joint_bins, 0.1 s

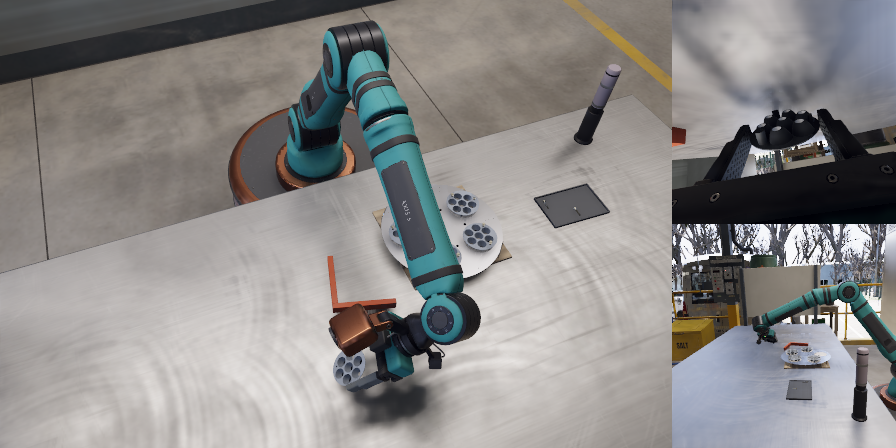R joints -18 32 82 -48 83 115, 910 109 32, 9 -74 -67, 99 12 0, 74. Base. Camera 1384 88 1046, -63 -1 -78, -2 100 0

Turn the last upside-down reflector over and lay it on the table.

129 127 128 137 125 125 167 128 128 128
